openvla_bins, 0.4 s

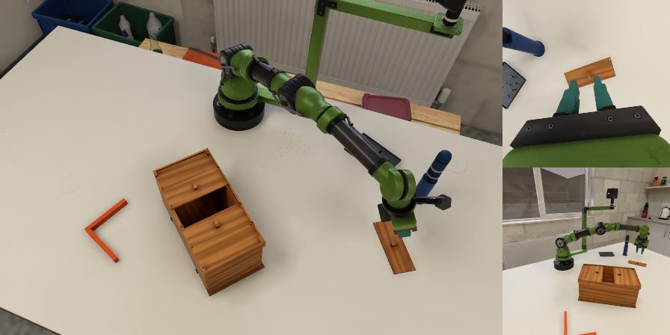R 367 142 994, 34 49 80, 4 85 -53, 30. Camera 1014, 1 -58 -82

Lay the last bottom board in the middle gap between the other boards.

140 156 169 120 122 104 80
